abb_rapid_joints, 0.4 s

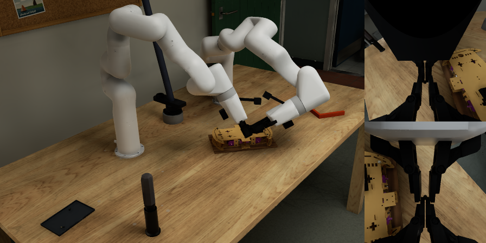R joints 74 4 -46 144 -42 5 23, 480 -79 122, 48 13 -87, 65 -72 24, 2. L joints 45 56 -43 76 82 111 26, 515 -43 137, -59 -67 -44, -64 73 -25, 13. Camera 1227 -1187 815, -63 64 -44, 73 68 -6
T_ROB_R: MoveAbsJ [73.6,3.5,-46.1,144.4,-41.6,5.4,23.5], vmax, fine, tool0;
T_ROB_R: g_MoveTo 1.8;
T_ROB_L: MoveAbsJ [44.7,56.0,-42.7,76.4,82.4,111.1,26.4], vmax, fine, tool0;
T_ROB_L: g_MoveTo 12.6;

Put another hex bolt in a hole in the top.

T_ROB_R: g_MoveTo 0.0;
T_ROB_L: MoveAbsJ [45.6,55.6,-42.4,77.5,82.5,110.2,26.2], vmax, fine, tool0;
